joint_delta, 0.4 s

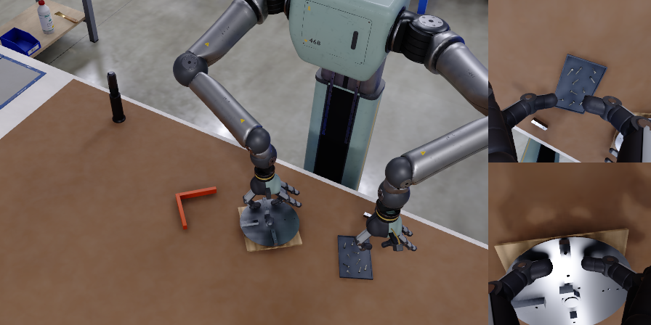R joints 71 19 -103 95 -69 -15 35, 424 -34 25, -6 7 -100, -62 78 10, 31, tips 0 -28 128, 23 101 131, 0 20 130, -23 97 134. L joints 96 56 -116 106 -69 -2 -92, 481 330 132, 0 0 -100, 64 -77 0, 27, tips 0 23 129, 23 -98 133, 0 -21 131, -23 -103 129. Torso joints 784. Base. Camera 1501 451 1477, -60 -32 -73, -49 87 2

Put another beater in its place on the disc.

R506503505508493504505501t500499502i500502498m500500500r500505495 L484523506567490463631503t500501500i500495495m500498500r500500500
